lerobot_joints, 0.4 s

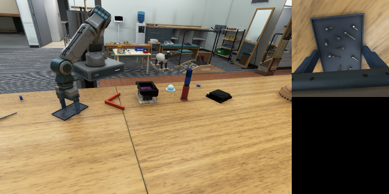R joints 17 56 -42 92 46 51 -2, 459 -399 14, 0 0 -100, 97 26 0, 96. Torso joints 455. Base. Camera 1176 -640 458, -58 67 -47, 74 67 6
{"j1.pos": 17.4, "j2.pos": 55.7, "j3.pos": -42.1, "j4.pos": 91.7, "j5.pos": 45.7, "j6.pos": 51.0, "j7.pos": -2.2, "grip.pos": 87, "t1.pos": 455.3, "forward.pos": 0.0, "left.pos": 0.0, "turn_left.pos": 0.0}

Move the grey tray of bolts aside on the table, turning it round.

{"j1.pos": 15.8, "j2.pos": 54.1, "j3.pos": -44.2, "j4.pos": 93.1, "j5.pos": 45.7, "j6.pos": 52.3, "j7.pos": 3.2, "grip.pos": 78, "t1.pos": 455.7, "forward.pos": 0.0, "left.pos": 0.0, "turn_left.pos": 0.0}
